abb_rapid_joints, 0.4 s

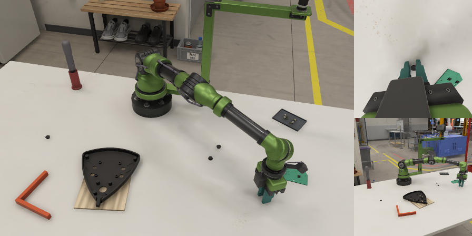R joints -43 74 35 35 -61 91 96, 365 484 14, 0 0 -100, -87 -50 0, 18. Camera 1006 356 878, -72 -18 -67, -24 97 0
MoveAbsJ [-43.1,73.7,34.6,35.4,-61.5,91.5,96.0], vmax, fine, tool0;
g_MoveTo 17.9;

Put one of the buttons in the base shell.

MoveAbsJ [-42.8,72.6,34.5,36.4,-61.3,91.8,95.9], vmax, fine, tool0;
g_MoveTo 0.1;
